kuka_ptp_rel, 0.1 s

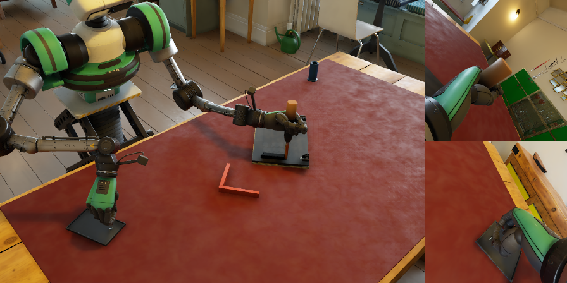R joints 62 54 -65 107 31 -94 96, 538 -281 801, 0 1 -100, 65 -76 -1, 0, tips 17 41 106, 19 50 108, 6 45 64, -10 43 57, -22 41 52. L joints 30 12 -5 87 -52 -37 152, 716 337 942, 99 -14 0, -14 -99 0, 0, tips 15 -49 121, 23 -43 123, 5 -46 123, -9 -33 64, -21 -36 65. Torso joints 206. Base. Camera 1409 -653 1720, -62 54 -58, 66 75 0

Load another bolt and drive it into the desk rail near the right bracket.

R: GRIP(0.3)
